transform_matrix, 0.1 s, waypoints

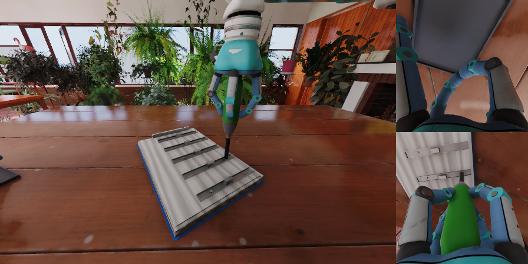R 387 -216 143, 1 0 -100, -71 -71 -1, 26, tips 0 -20 122, 20 0 122, 0 19 122, -20 0 122. L 568 385 27, 0 0 -100, -91 -41 0, 0, tips 0 5 111, 86 0 117, 0 -6 111, -86 0 117. Base. Head -24 25. Camera 162 -37 225, 83 -36 -42, -40 -92 0
right matrix: 0.706 -0.708 0.013 0.387 -0.708 -0.706 0.002 -0.216 0.008 -0.011 -1.000 0.143; gripper: 0.026; thumb: 0.000 -0.020 0.122; index: 0.020 0.000 0.122; middle: 0.000 0.019 0.122; ring: -0.020 0.000 0.122
left matrix: 0.406 -0.914 0.003 0.568 -0.914 -0.406 0.001 0.385 0.000 -0.003 -1.000 0.027; gripper: 0.000; thumb: 0.000 0.005 0.111; index: 0.086 0.000 0.117; middle: 0.000 -0.006 0.111; ring: -0.086 0.000 0.117
base: 0.000 0.000 0.000
head: -0.415 0.437

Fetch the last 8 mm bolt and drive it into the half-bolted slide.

right matrix: 0.712 -0.702 0.012 0.387 -0.702 -0.712 0.002 -0.217 0.008 -0.010 -1.000 0.141; gripper: 0.011; thumb: 0.001 0.010 0.101; index: -0.021 -0.001 0.087; middle: 0.004 -0.020 0.090; ring: 0.018 -0.001 0.091
left matrix: 0.407 -0.914 0.002 0.569 -0.914 -0.407 0.001 0.387 0.000 -0.003 -1.000 0.031; thumb: 0.000 -0.001 0.106; index: 0.083 0.000 0.118; middle: 0.000 0.003 0.104; ring: -0.085 0.000 0.118
head: -0.432 0.437
